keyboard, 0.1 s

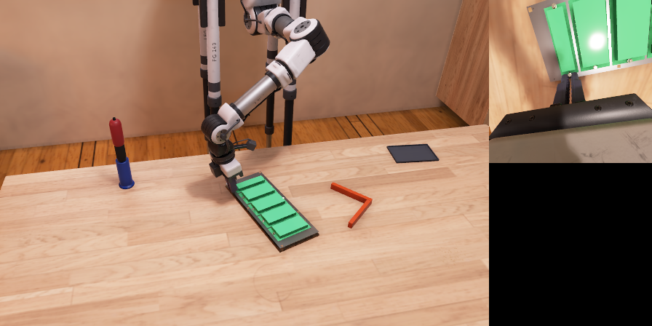R -33 861 1055, 18 98 12, 50 2 -87, 6. Base. Camera 894, 0 59 81, 100 0 0

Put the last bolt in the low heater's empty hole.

> w1 x6
